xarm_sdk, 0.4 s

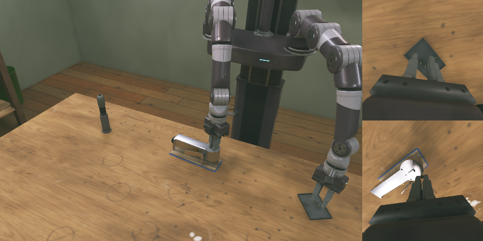R 482 -1 121, 5 -3 -100, 43 90 0, 8. L 502 415 49, 22 -7 -97, -32 -95 0, 27. Base. Camera 1330 327 861, -72 -40 -56, -48 88 -1
right.set_servo_cartesian([482.1, -0.7, 121.3, -179.8, 3.3, 154.8])
right.set_gripper_position(73)
left.set_servo_cartesian([502.3, 414.6, 49.3, -179.9, -13.4, -19.0])
left.set_gripper_position(247)
base.move(0.0, 0.0, 0.0)

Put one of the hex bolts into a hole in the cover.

right.set_servo_cartesian([482.1, -0.8, 121.3, -179.9, 3.3, 154.8])
right.set_gripper_position(0)
left.set_servo_cartesian([502.7, 416.2, 41.3, -179.7, -13.8, -18.8])
base.move(0.0, 0.1, 0.0)
